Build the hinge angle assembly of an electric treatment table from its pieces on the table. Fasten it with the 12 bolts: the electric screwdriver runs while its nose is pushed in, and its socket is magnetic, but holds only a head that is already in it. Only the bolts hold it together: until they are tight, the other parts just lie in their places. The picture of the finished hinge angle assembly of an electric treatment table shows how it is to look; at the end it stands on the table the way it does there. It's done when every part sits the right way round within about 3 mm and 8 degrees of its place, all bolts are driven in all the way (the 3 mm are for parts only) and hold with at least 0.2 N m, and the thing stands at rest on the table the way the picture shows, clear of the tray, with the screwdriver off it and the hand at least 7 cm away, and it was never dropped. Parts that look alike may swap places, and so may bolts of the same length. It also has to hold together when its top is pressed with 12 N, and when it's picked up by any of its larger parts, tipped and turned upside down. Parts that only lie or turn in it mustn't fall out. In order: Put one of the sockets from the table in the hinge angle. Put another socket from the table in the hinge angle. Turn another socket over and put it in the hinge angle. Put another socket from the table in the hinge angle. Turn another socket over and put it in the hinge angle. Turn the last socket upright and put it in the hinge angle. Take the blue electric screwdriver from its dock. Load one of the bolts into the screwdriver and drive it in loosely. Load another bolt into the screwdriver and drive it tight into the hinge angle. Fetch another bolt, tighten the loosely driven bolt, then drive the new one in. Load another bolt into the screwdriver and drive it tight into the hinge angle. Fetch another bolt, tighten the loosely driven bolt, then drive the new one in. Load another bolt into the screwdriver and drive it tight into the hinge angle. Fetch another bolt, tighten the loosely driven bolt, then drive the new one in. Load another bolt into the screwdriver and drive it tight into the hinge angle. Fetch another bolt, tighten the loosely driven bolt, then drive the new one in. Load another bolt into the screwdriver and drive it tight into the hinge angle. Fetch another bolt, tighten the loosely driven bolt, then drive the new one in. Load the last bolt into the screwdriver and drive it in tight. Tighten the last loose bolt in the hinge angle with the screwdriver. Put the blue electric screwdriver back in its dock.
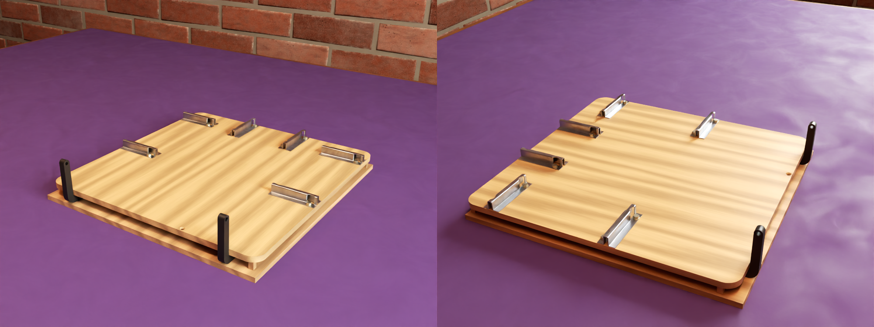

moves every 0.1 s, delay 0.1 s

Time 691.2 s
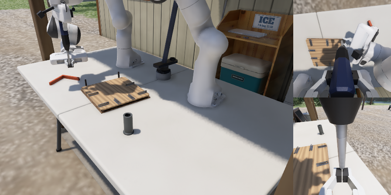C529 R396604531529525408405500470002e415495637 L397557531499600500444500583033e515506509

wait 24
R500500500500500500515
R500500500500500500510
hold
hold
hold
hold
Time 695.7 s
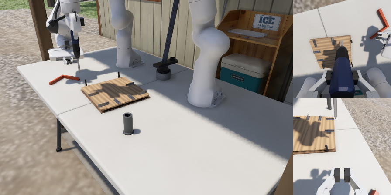C529 R384613563537550422413491452008e421491642 L413567524498600500455499590033e530494506

R482516552511489512500 L539531486500508499500
R482516552510488512500 L535530488500507499500
R482515551510488512500 L526528491499506499500
R482515551510488512500 L516525494
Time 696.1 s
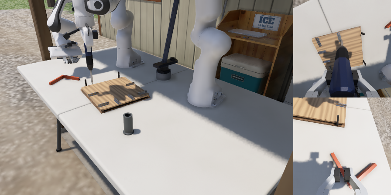C529 R377620585539567436424484437008e422490645 L429581518499600501467499594033e541488506

R483514552510488512500 L507517497500501500500
R483513553510488512500 L502509499
R484512553509488512500 L500504500
R484511553509488512500
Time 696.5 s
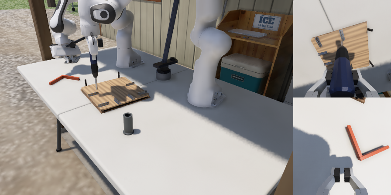C529 R370626606536580453439482423008e422490648 L433589517499600501470499595033e541488505

R485511554509487511500
R485510555509487511500
R486509555509487511500e499502513
R487508555509486512500
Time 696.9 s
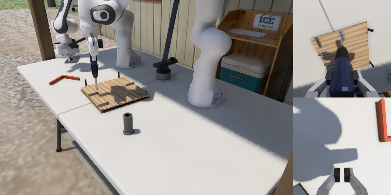C529 R364630629530590469457484411008e421491652 L433590517499600501470499595033e541488505

R488508555508486512500
R488507555507486511500
R488506555507486511500
R489505554507485511500
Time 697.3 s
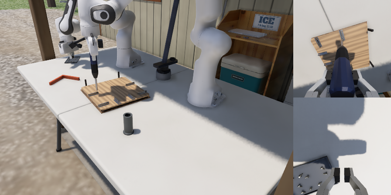C529 R359633652519597484478488403008e421492657 L433590517499600501470499595033e541488505

R491505554507485511500
R492504550506486510500
R493504543505488509500
R494505532504491507500
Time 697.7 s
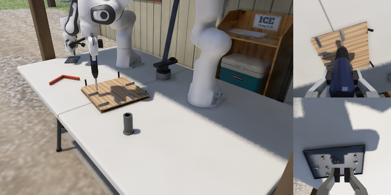C529 R356635674507600495500495400008e420493663 L433590517499600501470499595033e541488505

R497509518
R499509507501498502500
hold
hold
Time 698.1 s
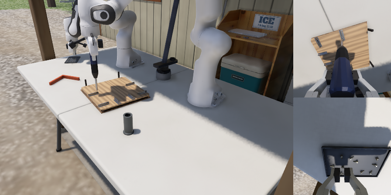C529 R355638683501600499509499400008e418496667 L433590517499600501470499595033e541488505

hold
hold
hold
hold
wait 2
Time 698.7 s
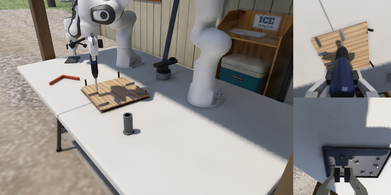C529 R354638683500600499509499400008e418496667 L433590517499600501470499595033e541488505

hold
hold
hold
hold
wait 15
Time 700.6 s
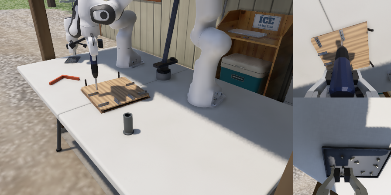C529 R354638683500600499509499400008e418496667 L433590517499600501470499595033e541488505

hold
hold
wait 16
R500501500 L500499500
R499504500e498503505 L501502500
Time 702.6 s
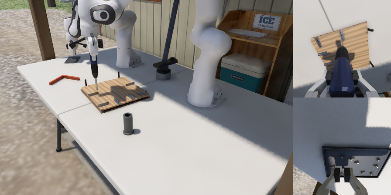C529 R354638683500600499509499400008e418496667 L433590517499600501470499595033e541488505

R499508500 L501506500
R500512501500499500500 L501508500
R500513500e492509509 L500507499
R500511500 L500505500
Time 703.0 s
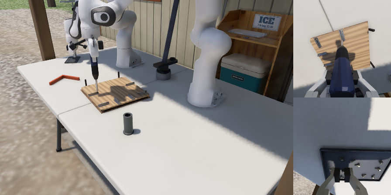C529 R354641683500600500510500400008e416498669 L433592517499600501470499595033e540488505

R500507500 L500503500
R500504500 L500502500
L500501500
R499501500 L500501500
